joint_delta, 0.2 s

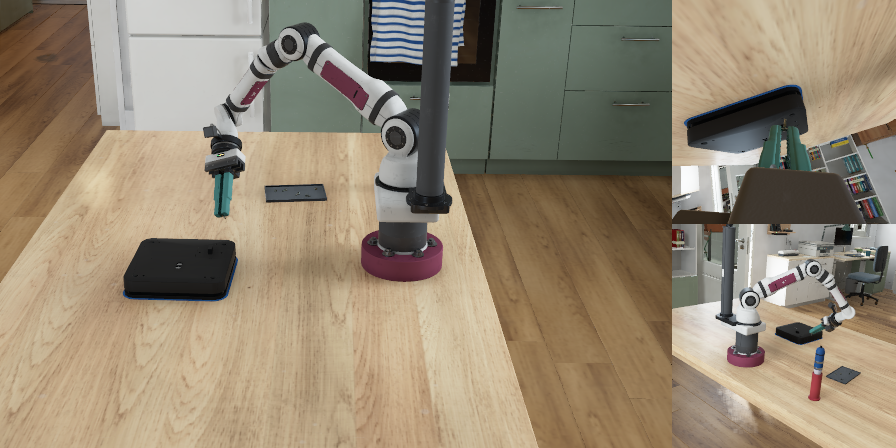R joints 35 56 85 12 94 29, 383 -76 84, 0 78 -62, -91 26 33, 6. Camera 144 1802 893, 0 -91 -41, -100 0 1

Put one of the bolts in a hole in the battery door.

R467560486574557329494
